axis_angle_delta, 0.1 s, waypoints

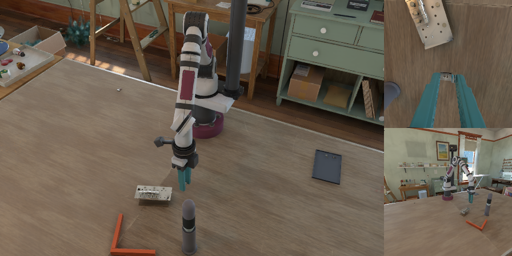R 380 116 857, 4 3 -100, -100 3 -4, 23. Camera 989 457 1718, -66 -34 -67, -45 89 -1

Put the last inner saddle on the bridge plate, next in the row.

position: 3.7 -5.7 -1.9; rotation: -0.09 0.05 0.99 23.3; gripper: 1.5
